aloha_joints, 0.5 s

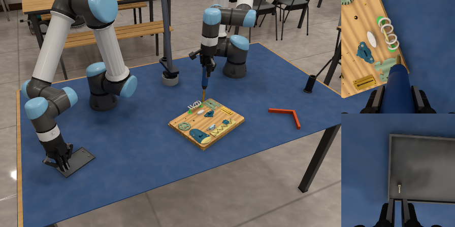R joints -52 12 126 140 79 -82, 484 -669 52, 17 10 -98, -50 86 0, 8. L joints 38 -9 117 108 90 126, 298 65 219, -1 0 -100, -100 4 1, 32. Camera 1337 -579 925, -71 31 -63, 40 92 1
[0.661, -0.153, 2.044, 1.887, 1.569, 2.195, 0.38, -0.905, 0.216, 2.202, 2.445, 1.371, -1.431, 0.09]

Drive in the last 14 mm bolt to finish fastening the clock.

[0.661, -0.146, 2.060, 1.910, 1.569, 2.195, 0.00, -0.905, 0.216, 2.202, 2.445, 1.371, -1.431, 0.11]
